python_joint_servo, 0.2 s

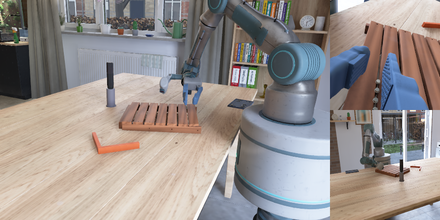R joints 37 56 95 31 92 16, 419 -133 74, -28 88 -38, 95 30 0, 22. Torso joints 117. Base. Camera 66 942 405, 37 -87 -32, -92 -40 3
arm.servo_j([0.653, 0.972, 1.662, 0.546, 1.607, 0.274])
arm.gripper.move(0.022)
torso.move(0.117)
base.move(0.000, 0.000, 0.000)

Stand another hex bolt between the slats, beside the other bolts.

arm.servo_j([0.723, 0.917, 1.718, 0.576, 1.566, 0.299])
arm.gripper.move(0.012)
